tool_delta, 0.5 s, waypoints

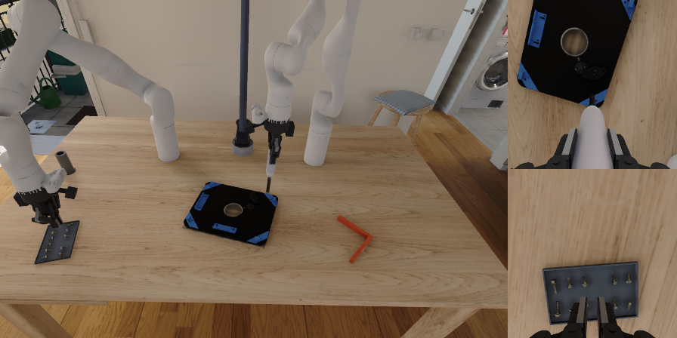R -580 687 551, 3 100 -5, 19 -5 -98, 10. L 81 547 729, -2 100 0, -4 0 100, 30. Camera 783, 2 64 77, 100 -4 0

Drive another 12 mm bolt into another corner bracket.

R444516545505476492500 L489504529499498500470
